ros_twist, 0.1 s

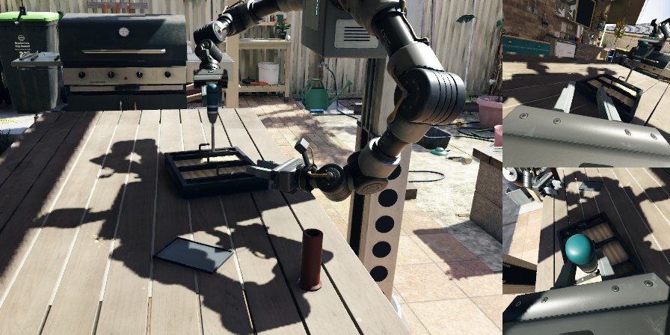R 424 -66 210, -6 77 -64, 100 7 0, 36. L 312 323 131, 81 -58 -2, -58 -81 1, 40. Base. Camera 407 1458 543, -7 -94 -34, -100 7 2

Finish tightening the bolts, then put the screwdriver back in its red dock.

right_twist: {linear: {x: 0.000, y: 0.000, z: 0.000}, angular: {x: 0.00, y: 0.00, z: 0.00}}
right_gripper: {position: 0.026}
left_twist: {linear: {x: 0.000, y: 0.000, z: 0.000}, angular: {x: 0.00, y: 0.00, z: 0.00}}
left_gripper: {position: 0.041}
cmd_vel: {linear: {x: 0.000, y: 0.000}, angular: {z: 0.00}}
